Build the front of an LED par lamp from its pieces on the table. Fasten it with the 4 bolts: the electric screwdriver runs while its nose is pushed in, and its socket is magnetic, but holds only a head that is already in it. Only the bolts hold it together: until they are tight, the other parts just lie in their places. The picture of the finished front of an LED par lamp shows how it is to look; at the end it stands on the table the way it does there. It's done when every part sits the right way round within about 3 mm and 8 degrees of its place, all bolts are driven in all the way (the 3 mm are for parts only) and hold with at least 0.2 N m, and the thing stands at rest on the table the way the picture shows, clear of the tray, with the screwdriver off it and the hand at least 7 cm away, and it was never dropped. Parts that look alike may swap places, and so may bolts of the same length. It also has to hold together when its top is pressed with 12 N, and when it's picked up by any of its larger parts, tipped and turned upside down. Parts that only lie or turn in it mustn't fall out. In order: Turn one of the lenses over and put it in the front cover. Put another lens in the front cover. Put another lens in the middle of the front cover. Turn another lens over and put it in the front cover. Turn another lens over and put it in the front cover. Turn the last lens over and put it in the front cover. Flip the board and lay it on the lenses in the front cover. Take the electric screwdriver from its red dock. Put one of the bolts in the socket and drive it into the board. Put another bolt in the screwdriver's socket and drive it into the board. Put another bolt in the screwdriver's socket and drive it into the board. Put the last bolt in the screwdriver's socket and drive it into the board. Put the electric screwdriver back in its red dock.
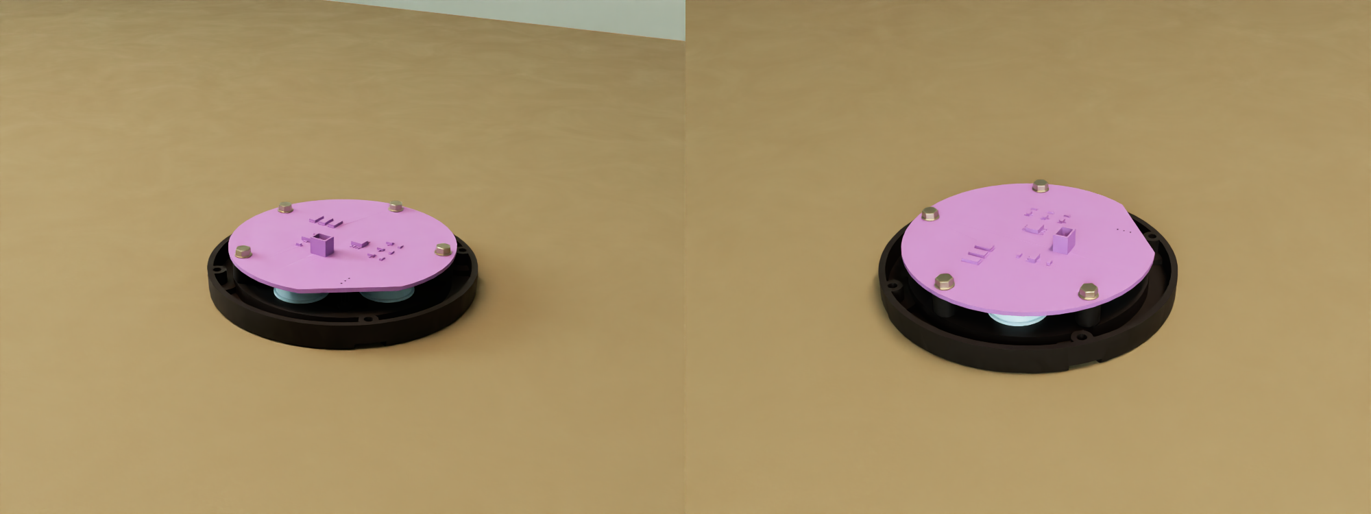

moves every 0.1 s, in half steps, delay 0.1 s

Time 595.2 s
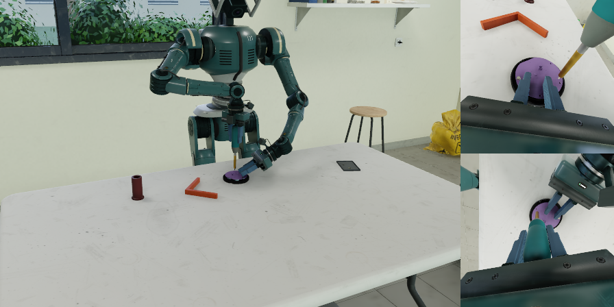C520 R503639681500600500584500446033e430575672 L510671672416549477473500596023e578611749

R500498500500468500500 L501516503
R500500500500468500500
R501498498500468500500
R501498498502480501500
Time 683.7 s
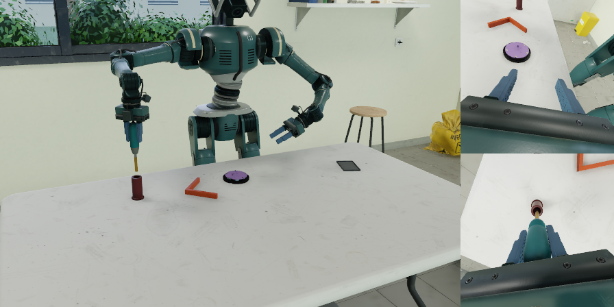C520 R410621623500600500597500474033e387560695 L548644705416549477473500596069e613597788

hold
hold
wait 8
R500502500
R499510502
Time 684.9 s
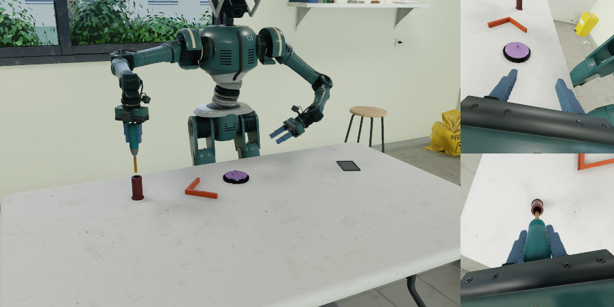C520 R410622623500600500597501474033e388560695 L548644705416549477473500596069e613597787

R501520503
R501530503
R502542501
R502552501
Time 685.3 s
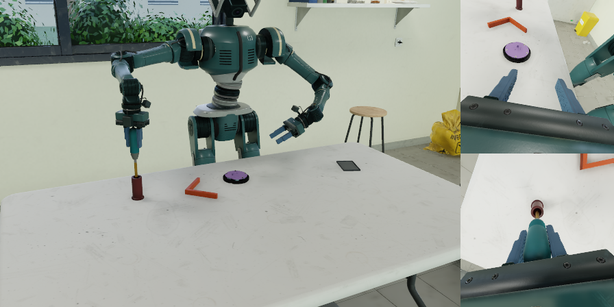C520 R410627623500600500597501474033e388561694 L548644705416549477473500596069e613597787

R502558501
R499560502
R500552500
R500540500
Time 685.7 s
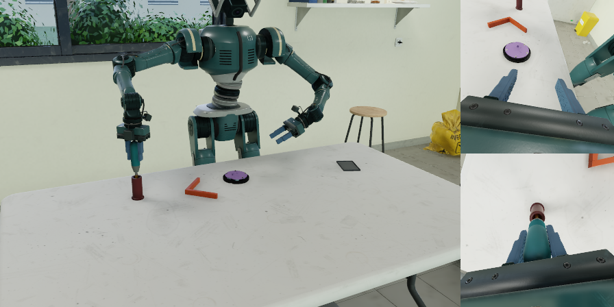C520 R410640624500600500597501474033e390565693 L548644705416549477473500596069e613597787

R500528500
R500516500
R502508501
R499504502
